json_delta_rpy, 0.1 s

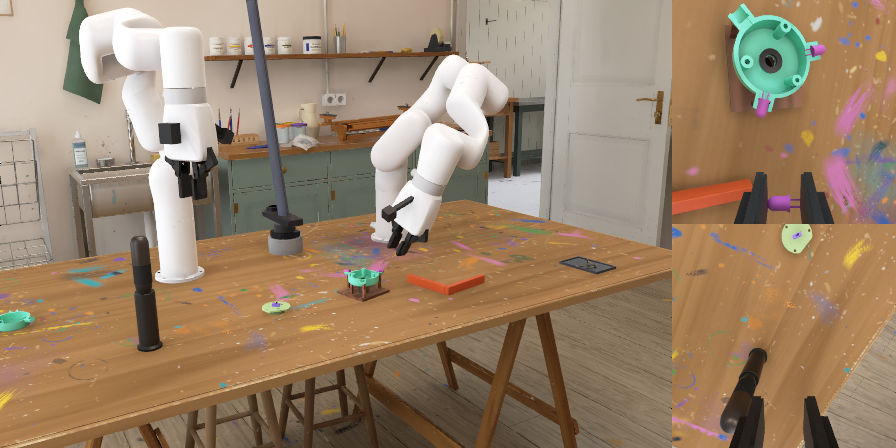R 490 -400 311, 0 0 -100, 90 45 0, 28. L 432 107 106, -34 -26 -90, -90 -19 39, 23. Camera 1656 -730 516, -85 46 -24, 48 88 -3

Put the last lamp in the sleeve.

{"right": {"position": {"x": 0.0, "y": 0.1, "z": 0.0}}, "left": {"position": {"x": 5.7, "y": -20.1, "z": 0.1}, "rotation": {"roll": -2.8, "pitch": -3.4, "yaw": -6.6}, "grip": 0.23}}
